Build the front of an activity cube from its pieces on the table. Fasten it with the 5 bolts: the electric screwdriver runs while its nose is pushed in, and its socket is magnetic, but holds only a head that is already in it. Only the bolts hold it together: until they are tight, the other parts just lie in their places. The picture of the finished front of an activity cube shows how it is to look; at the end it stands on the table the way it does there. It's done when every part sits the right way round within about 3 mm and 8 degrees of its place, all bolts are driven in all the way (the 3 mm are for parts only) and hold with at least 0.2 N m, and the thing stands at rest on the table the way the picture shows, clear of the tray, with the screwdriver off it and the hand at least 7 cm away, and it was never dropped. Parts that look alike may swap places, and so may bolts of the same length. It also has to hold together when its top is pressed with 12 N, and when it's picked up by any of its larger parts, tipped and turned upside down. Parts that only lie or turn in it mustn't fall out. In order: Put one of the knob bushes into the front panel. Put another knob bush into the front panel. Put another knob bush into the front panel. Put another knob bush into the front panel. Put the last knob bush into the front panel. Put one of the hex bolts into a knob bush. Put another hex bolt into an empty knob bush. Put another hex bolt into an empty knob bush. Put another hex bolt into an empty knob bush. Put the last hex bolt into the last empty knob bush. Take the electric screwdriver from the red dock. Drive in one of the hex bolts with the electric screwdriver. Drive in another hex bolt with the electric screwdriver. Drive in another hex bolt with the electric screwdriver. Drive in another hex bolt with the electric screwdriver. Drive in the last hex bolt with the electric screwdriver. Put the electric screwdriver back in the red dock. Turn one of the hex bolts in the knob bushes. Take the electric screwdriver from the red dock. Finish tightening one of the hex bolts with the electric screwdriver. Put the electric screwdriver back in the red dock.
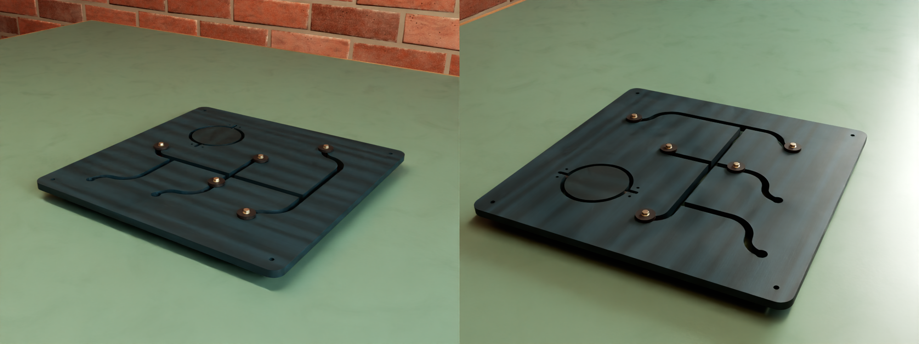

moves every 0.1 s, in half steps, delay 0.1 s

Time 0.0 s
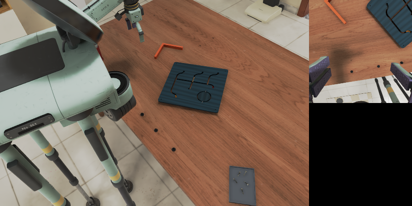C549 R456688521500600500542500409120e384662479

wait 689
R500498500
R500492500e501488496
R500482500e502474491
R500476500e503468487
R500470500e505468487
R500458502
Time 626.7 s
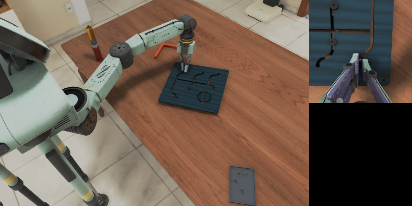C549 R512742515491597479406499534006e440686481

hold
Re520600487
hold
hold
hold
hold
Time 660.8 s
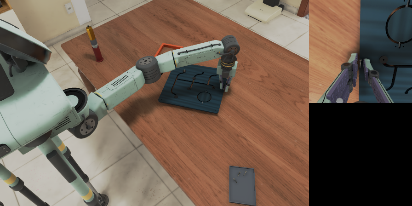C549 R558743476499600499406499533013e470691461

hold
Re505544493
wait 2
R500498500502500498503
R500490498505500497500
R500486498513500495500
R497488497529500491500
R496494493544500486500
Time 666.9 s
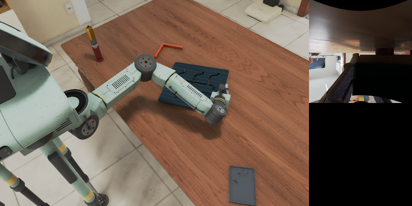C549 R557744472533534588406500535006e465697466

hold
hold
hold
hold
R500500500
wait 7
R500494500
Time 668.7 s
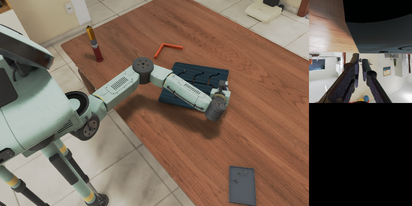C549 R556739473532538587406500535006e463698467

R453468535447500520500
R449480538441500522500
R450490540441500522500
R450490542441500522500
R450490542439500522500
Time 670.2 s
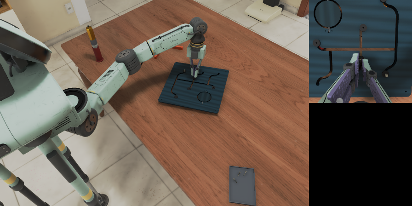C549 R524738500492597478406500535006e446693478

hold
R498500500
hold
hold
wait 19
R500502500500500498500
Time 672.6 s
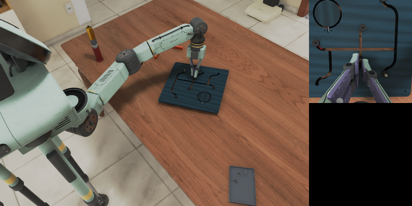C549 R524738500491597479406499535006e447693478

R500504502497500497500
R501506504495500497500
R501506504497500497500
R500506500500500498500
hold
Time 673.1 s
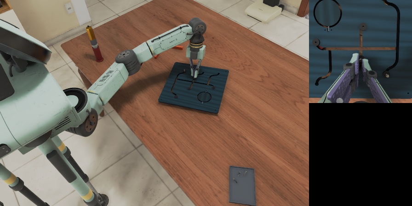C549 R524739500494597477406502535006e446694478

R500502500
R500504500
R500504500
R500504500
R500504500
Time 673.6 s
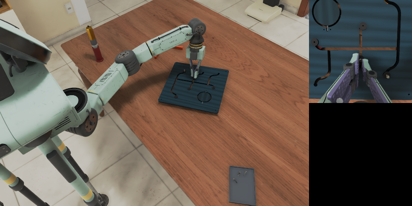C549 R524740500494597477406502535006e445695479

R500504500
R500504500
R500504500
R500504500
R500504500
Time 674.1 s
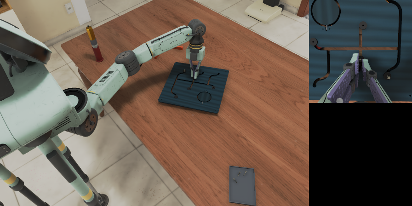C549 R524741500494597477406502535006e445696479

R500504500
R500504500
R500504500
R500504500
R500504500
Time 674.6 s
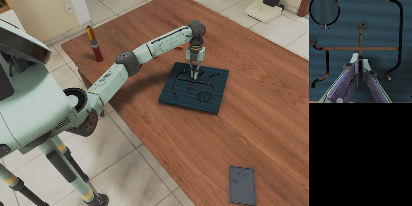C549 R524742500494597477406502535006e445696479

hold
hold
hold
hold
Re527574475
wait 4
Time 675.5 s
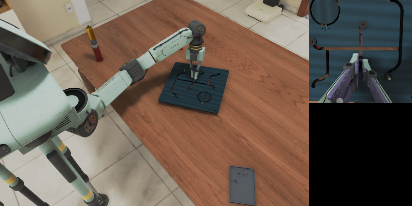C549 R524742500494597477406503535006e449705476

hold
hold
hold
hold
hold
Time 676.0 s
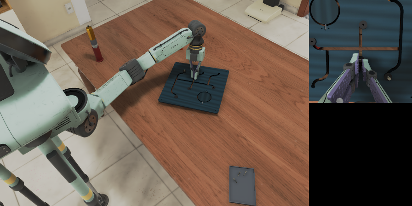C549 R524742500494597477406503535006e449705476

hold
R500504500500500500515
R500504500500500500508
hold
hold
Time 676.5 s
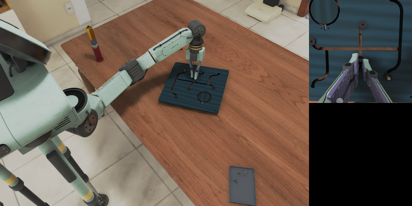C549 R523742500494597477406503535012e449706476

hold
hold
hold
hold
hold
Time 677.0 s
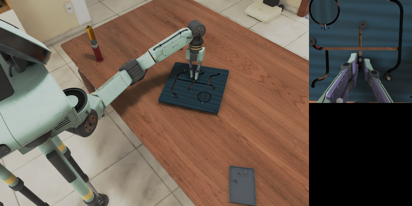C549 R524742500494597478406503535014e449706476

hold
hold
hold
hold
hold
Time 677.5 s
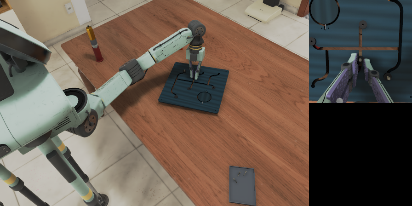C549 R524742500494597478406503535014e449706476

hold
hold
hold
hold
hold
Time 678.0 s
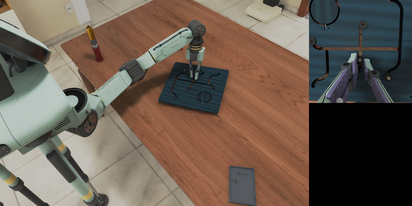C549 R524742500494597478406503535014e449706476

hold
hold
hold
hold
hold
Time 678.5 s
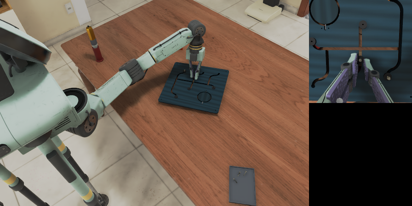C549 R524742500494597478406503535014e449706476

hold
hold
hold
hold
hold
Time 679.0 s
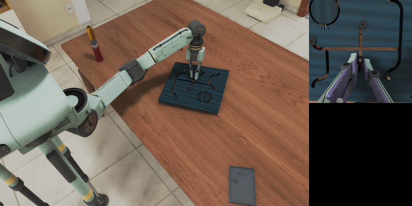C549 R524742500494597478406503535014e449706476

hold
hold
hold
hold
hold
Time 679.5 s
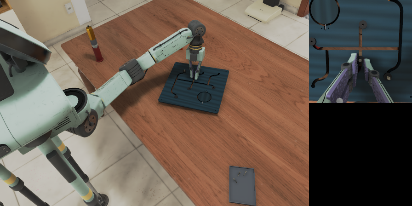C549 R524742500494597478406503535014e449706476

hold
hold
hold
hold
hold
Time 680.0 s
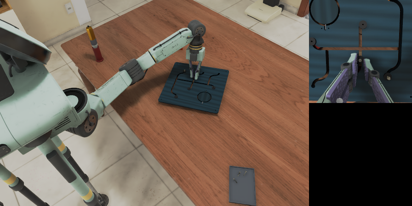C549 R524742500494597478406503535014e449706476

hold
hold
hold
hold
hold
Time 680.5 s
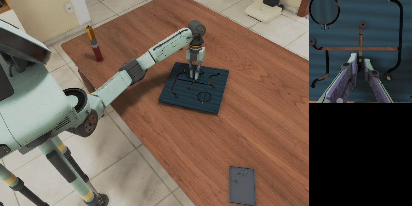C549 R524742500494597478406503535014e449706476

hold
hold
hold
hold
hold
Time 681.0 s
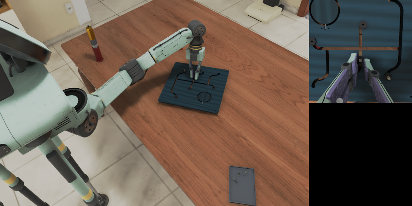C549 R524742500494597478406503535014e449706476

hold
hold
hold
hold
hold
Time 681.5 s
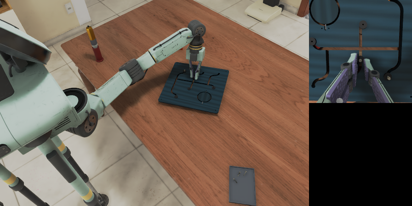C549 R524742500494597478406503535014e449706476

hold
hold
hold
hold
hold
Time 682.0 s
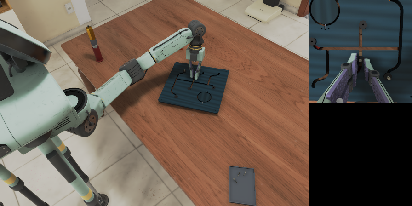C549 R524742500494597478406503535014e449706476

hold
hold
hold
hold
hold
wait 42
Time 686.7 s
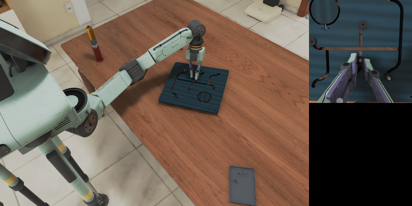C549 R524742500494597478406503535014e449706476

hold
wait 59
R500504500
R500494500
R502484498e502484502
R505472487500492500500
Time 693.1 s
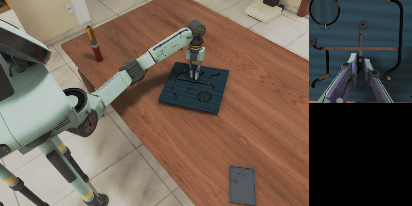C549 R524742500494597477406503535014e449705476

R508468472502480500500e488488509
R514474444502464500500e473496516
R519484420504448499500e463498519
R521490401504438501500e461494519
R523492392504436501500e469480517
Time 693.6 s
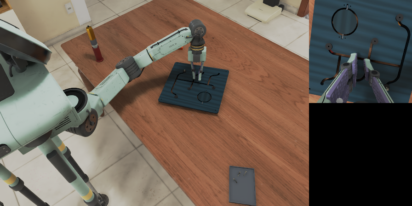C549 R527736489500598479401502511014e444703479

R524500390502434502500e478470513
R525500392502434502500e495476505
R522500399502438502500
R524502398500438502500
R526498398502436502500e537496483
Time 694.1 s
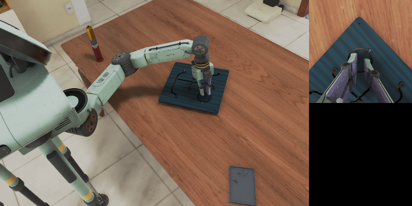C549 R532735461509599487411502454014e441699481

R525500396503436503500
R527502395501436504500
R529502395501434504500e563490463
R528500397501436506500
R529498395501436506500
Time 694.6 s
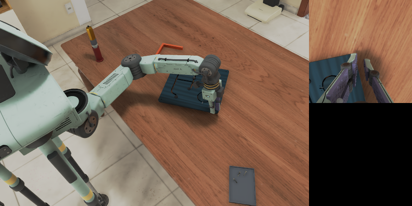C549 R540735434511599496451502413014e454698474

R528500399499436504500
R528500397499436504500e568488437
R528500397499436504500
R530500399499438504500
R531502394499436504500e561494418
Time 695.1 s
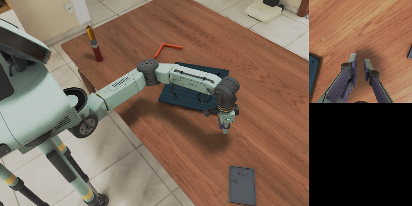C549 R547735406507600502508501400014e473694458

R530500397498436502500
R530500397497436503500
R533502400497438503500e546494412
R532510407497440503500
R528520416496446501500
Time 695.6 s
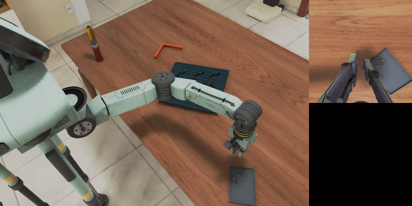C549 R556735378501600502562501422014e488693434

R519530440496462499500
R509538467498480498500
R504528489
R502512498
hold
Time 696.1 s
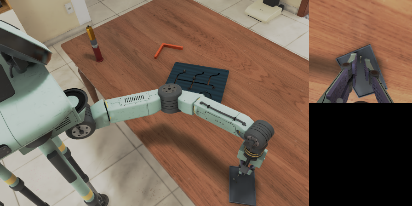C549 R560743365500600501583501444014e492696421

R500500502500500500500
hold
R500500500
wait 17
R500500500500500500493
R500502500500502500500
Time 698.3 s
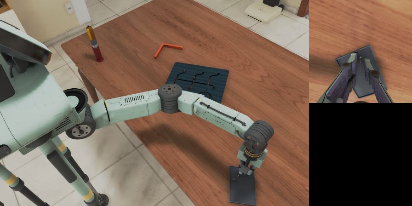C549 R560743365500600501582501443014e492696422

R500506500500504500500
R498510500500506500500
R498512500498506500500
R500510500
R500508500
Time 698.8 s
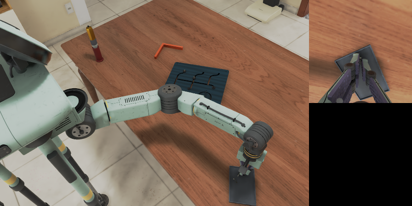C549 R560745365500600500580500440004e492698422

R500506500
hold
R500502500
hold
R500502500
hold
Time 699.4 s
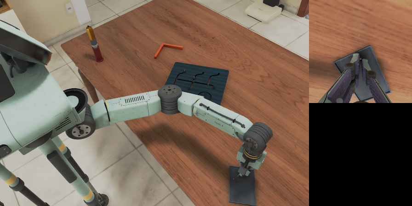C549 R560746365500600500580500440004e491699422

R500502500
R500502500
R500502500
R500502500
R502502498
R503502495
